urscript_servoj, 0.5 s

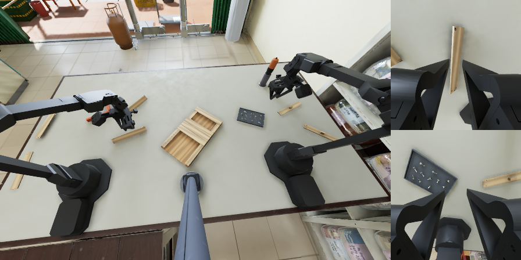R joints 3 -10 117 0 73 -10, 352 -455 138, -1 1 -100, 21 -98 -1, 34. L joints 40 -2 123 -1 60 -27, 293 275 73, 0 2 -100, -93 -38 -1, 20. Head -6 60. Camera -94 -7 652, 50 -5 -87, -10 -100 0
servoj([0.0463, -0.1661, 2.0480, 0.0086, 1.2727, -0.1701]) # right
rq_move(124) # right
servoj([0.7068, -0.0346, 2.1413, -0.0165, 1.0502, -0.4695]) # left
rq_move(177) # left
set_head([-0.0986, 1.0465])

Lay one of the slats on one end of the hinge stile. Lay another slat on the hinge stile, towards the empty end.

servoj([-0.2819, 0.0009, 2.0325, 0.0071, 1.1150, -0.5908]) # right
servoj([0.6996, -0.0386, 2.1701, -0.0148, 1.0192, -0.5085]) # left
rq_move(176) # left
